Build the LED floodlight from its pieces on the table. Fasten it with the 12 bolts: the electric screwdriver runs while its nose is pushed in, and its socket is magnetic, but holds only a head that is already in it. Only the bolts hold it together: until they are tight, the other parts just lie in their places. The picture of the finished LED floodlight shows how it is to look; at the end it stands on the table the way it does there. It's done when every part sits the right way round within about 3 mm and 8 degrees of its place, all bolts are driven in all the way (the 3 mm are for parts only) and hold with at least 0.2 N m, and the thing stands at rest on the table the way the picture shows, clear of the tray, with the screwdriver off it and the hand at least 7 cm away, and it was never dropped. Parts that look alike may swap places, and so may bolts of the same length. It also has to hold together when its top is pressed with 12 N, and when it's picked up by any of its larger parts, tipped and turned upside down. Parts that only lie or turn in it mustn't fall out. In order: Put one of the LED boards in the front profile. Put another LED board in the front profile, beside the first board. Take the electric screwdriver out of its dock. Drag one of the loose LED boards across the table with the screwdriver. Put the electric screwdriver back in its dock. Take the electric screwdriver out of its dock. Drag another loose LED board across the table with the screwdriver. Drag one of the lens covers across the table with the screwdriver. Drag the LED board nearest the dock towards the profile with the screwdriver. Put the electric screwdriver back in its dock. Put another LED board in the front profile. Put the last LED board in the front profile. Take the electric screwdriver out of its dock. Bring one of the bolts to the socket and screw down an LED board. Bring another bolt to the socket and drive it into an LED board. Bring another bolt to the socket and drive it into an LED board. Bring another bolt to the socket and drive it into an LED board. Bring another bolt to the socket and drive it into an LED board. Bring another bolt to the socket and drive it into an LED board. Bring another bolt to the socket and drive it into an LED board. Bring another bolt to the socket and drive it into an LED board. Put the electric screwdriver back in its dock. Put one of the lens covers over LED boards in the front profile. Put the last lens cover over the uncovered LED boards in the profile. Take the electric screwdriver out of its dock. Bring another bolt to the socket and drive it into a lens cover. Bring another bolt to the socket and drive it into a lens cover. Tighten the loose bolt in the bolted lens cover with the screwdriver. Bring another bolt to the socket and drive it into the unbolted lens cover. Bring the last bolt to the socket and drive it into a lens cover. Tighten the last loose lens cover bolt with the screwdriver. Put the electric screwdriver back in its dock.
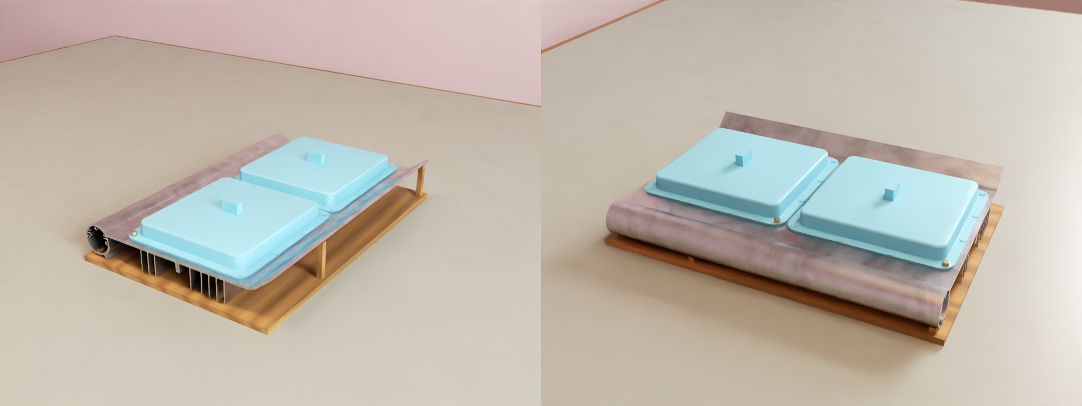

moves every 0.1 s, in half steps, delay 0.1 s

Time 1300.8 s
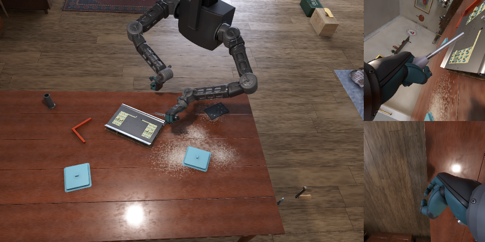C553 R476830572423538551540591492003t518534606i518561608m506543574r490540566e450764613 L511825477491573433576549543000t536437603i520465571m506466571r491470565e619766516

R499494485541442462500
R500496484539444458500e515498485
R504498482537444455500e517482482
R505498479534444454500e517480482
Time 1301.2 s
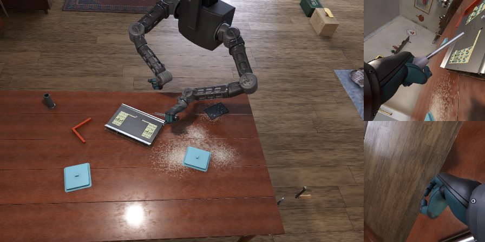C553 R476830568419551530559571538003t518534606i518561608m506543574r490540566e454762610 L511825477491573433576549543000t536437603i520465571m506466571r491470565e619767516

R508498477532444451500 L500498500
R511500478531446449500e517502489 Li502491486
R515500478528446446500e517488486
R517502477523446446500
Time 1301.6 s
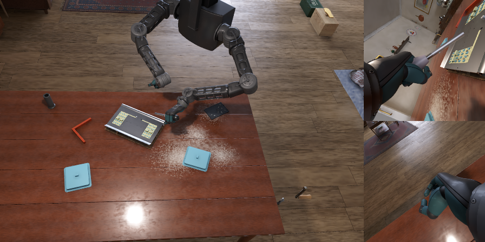C553 R478830563434574514555535576003t518534606i518561608m506543574r490540566e457761607 L511825477491573433576549543000t536437603i520465571m506466571r491470565e619767516

R520500478521448446500
R522498481519452447500
R516498484513462457500
R513498486508474468500
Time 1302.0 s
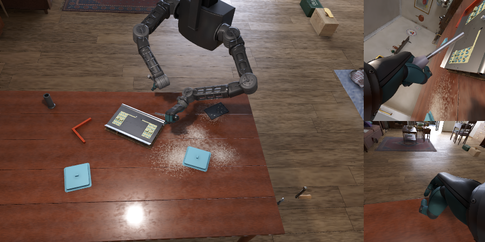C553 R484831558464593507531505595003t518534606i518561608m506543574r490540566e460762605 L511825477491573433576549543000t536437603i520465571m506466571r491470565e619767516

R507498492505486484500
hold
hold
hold
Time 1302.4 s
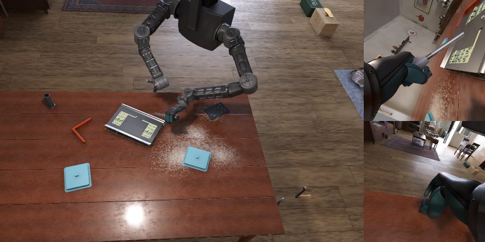C553 R485831557473596507523500597003t518534606i518561608m506543574r490540566e461763605 L511825477491573433576549543000t536437603i520465571m506466571r491470565e619767516

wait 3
B500500504
R500500500 B500500512
B500500522
B500500531
